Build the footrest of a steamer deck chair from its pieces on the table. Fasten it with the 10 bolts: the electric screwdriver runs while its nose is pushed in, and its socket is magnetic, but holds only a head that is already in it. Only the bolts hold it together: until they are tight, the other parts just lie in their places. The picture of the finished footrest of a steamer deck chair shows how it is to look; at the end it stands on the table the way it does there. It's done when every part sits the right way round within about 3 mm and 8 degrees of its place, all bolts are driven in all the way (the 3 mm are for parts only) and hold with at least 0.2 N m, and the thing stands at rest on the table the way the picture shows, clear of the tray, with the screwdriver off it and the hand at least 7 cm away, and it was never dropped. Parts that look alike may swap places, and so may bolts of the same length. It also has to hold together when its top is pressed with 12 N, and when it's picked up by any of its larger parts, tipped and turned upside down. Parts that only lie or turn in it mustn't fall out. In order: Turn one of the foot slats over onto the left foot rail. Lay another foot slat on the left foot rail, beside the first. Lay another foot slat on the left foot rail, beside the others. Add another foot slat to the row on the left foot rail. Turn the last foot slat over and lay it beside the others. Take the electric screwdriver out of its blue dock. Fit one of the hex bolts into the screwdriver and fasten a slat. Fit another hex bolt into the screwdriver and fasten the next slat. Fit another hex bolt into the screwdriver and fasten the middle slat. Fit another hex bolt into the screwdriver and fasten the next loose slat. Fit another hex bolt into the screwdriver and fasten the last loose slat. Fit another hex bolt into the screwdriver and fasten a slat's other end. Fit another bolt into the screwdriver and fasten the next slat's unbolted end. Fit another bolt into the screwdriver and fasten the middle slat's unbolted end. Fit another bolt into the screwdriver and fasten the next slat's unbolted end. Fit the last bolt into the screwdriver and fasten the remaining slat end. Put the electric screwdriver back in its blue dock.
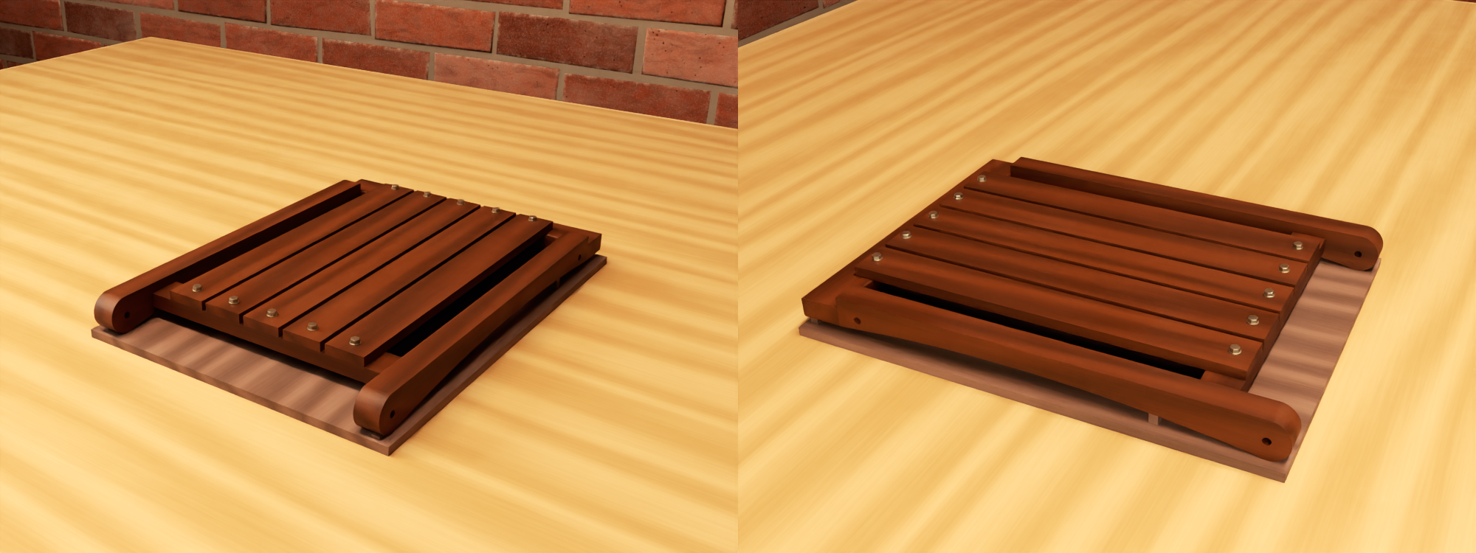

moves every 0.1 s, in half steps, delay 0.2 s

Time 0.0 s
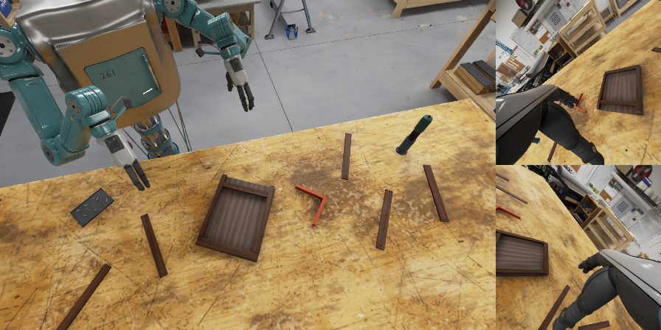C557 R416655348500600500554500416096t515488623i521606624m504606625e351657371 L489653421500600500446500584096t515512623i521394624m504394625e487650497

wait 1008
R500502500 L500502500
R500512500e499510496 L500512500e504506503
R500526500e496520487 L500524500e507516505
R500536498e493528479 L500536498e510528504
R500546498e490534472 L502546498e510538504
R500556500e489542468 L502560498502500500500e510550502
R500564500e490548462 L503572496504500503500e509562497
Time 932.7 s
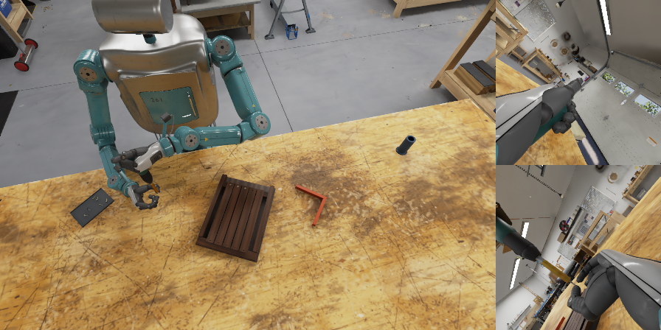C557 R417702353597480511510495401002t517535607i518560608m507544574e334712434 L400646354400490502501507600000t565404580i522468567m505471565e503682414

hold
hold
hold
hold
hold
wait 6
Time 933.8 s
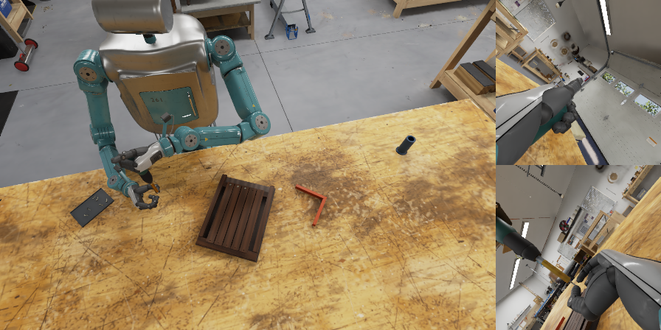C557 R417702353597480511510495401002t517535607i518560608m507544574e334712434 L400646354400490502501507600000t565404580i522468567m505471565e503682414

hold
hold
hold
hold
hold
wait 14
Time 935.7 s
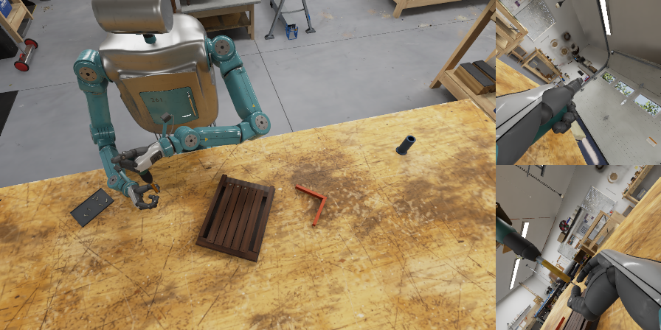C557 R417702353597480511510495401002t517535607i518560608m507544574e334712434 L400646354400490502501507600000t565404580i522468567m505471565e503682414

hold
hold
hold
hold
hold
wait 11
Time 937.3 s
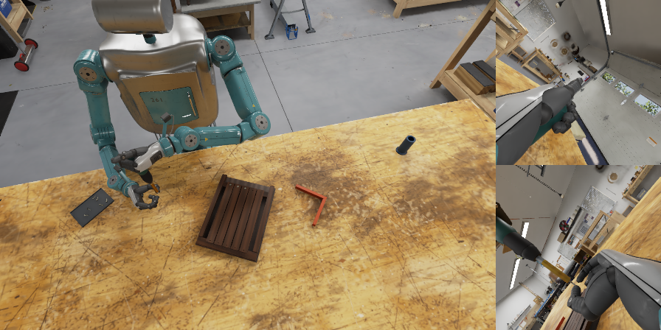C557 R417702353597480511510495401002t517535607i518560608m507544574e334712434 L400646354400490502501507600000t565404580i522468567m505471565e503682414

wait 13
R494504499 L502494500
R488506500 L504488501
R487510504493498503500 L510486504500496498500e508494501
R490514511487494506500 L519488505500494498500
R502516523476490512500 L534496506500490498500
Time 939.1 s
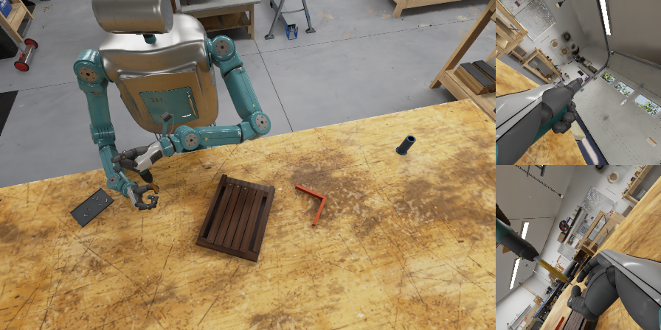C557 R415703353597480511510495401002t517535607i518560608m507544574e334712435 L400644354400490501501506600000t565404580i522468567m505471565e504682414

R517516535465488518500 L546506505502486498500
R529514545454484521500 L552512506502482498500
R538512551447480524500 L554514507502482498500
R536512551447478526500 L554516507502482498500
R531510548449478526500e489492480 L552514506502482498500e520524540
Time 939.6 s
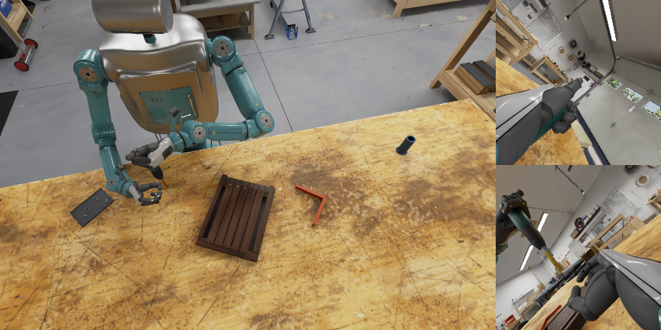C557 R419708362597500525524468408002t517535607i518560608m507544574e336712434 L411645355401491489488505599000t565404580i522468567m505471565e508688422

R521510546447478526500 L552514506500480498500
R511512544447476526500 L554516507500480498500e518520541
R505512541447476524500 L554518505502482498500
R502512537449476524500 L552516504502482498500
R494512534451474524500 L552514504500482498500
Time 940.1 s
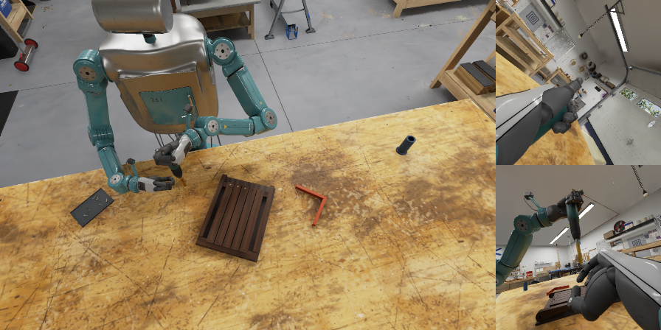C557 R425712374586538534551439439002t517535607i518560608m507544574e332710430 L426650356405492471471504596000t565404580i522468567m505471565e513694433

R485512528451472526500 L554514507500482498500
R476512522451470526500 L556516505500480498500e513512543
R469512515453468525500 L554516505500480498500
R460512510455466525500 L552516504500480498500
R455512505457464525500 L552516504500480498500
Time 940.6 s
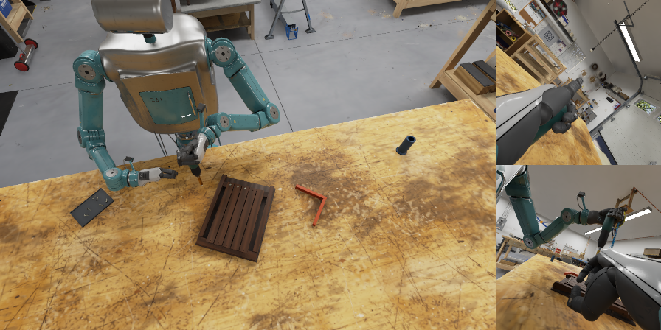C557 R421717382565571528576436485002t517535607i518560608m507544574e326704422 L441654356411492455455503589000t565404580i522468567m505471565e516698444

R448512497459462526500 L552516504500480498500
R438514492461458526500 L552514504500480498500e504510535
R430516484466456525500 L552516503500480498500
R425516477467454525500 L552516503500480498500
R421514473471454526500 L552516504500480500500
